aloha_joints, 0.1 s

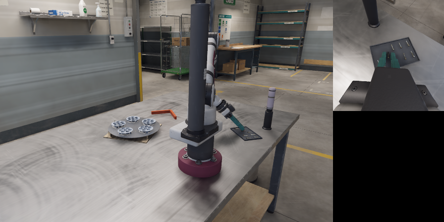R joints 65 50 115 -95 53 144, 4 -408 27, -60 -37 -71, -53 85 0, 13. Camera -425 704 510, 61 -72 -33, -77 -64 -1
[1.130, 0.869, 2.005, -1.660, 0.923, 2.519, 0.16]

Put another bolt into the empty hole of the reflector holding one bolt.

[1.133, 0.875, 2.013, -1.692, 0.914, 2.541, 0.16]
